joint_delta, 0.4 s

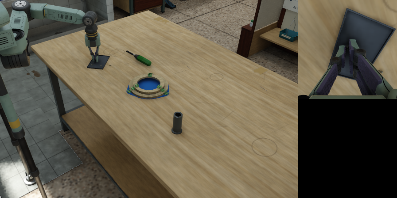R joints -67 102 93 114 80 83 -107, 669 77 23, 0 0 -100, 87 -49 0, 6. Torso joints 575. Base. Camera -43 -1311 927, 49 61 -62, 78 -63 0

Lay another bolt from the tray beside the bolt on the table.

R523495488484498516670494
